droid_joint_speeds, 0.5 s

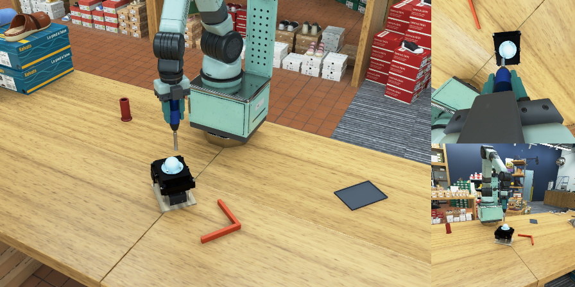R joints 16 17 26 119 -11 45 -39, 388 14 295, 0 0 -100, 82 -57 0, 33. Camera 1320 670 973, -72 -40 -57, -48 88 0

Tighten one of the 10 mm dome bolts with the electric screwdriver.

[-0.07, 0.15, -0.06, 0.06, -0.11, -0.19, 0.10, 1.00]
